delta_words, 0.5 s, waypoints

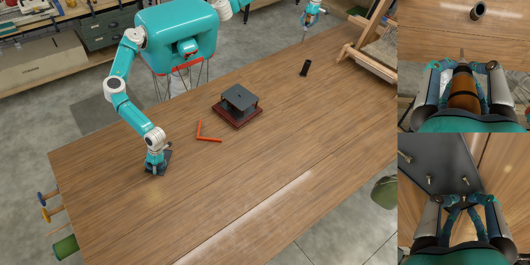R -201 1065 617, -10 99 -12, 4 -11 -99, 25, tips 0 -19 123, 19 0 123, 0 19 123, -18 0 123. L 650 806 1448, 0 100 0, -10 0 -100, 28, tips 0 20 122, 22 0 122, 0 -21 122, -19 0 122. Base. Camera 1845, 0 79 62, 100 0 0

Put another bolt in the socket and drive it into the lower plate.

R down 4 near 1 close 1t500500500i500500500m500500500r500500500 L up 1 close 15t502479489i467500479m509531480r518501491
